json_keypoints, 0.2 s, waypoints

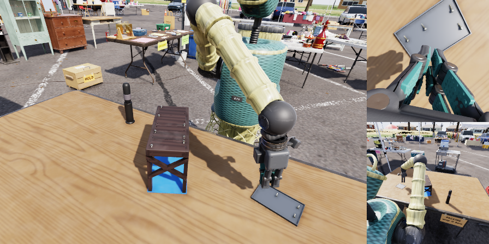R 733 231 96, -8 17 -98, 89 45 1, 6. Base. Camera 1244 162 564, -77 -36 -53, -45 89 5
{"arm": {"points": [743.2, 210.5, 214.0, 721.8, 225.5, 96.1, 744.9, 237.2, 96.3]}, "base": [0.0, 0.0, 0.000]}

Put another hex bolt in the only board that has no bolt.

{"arm": {"points": [752.4, 150.3, 241.7, 723.2, 184.2, 129.9, 741.1, 194.1, 130.1]}}
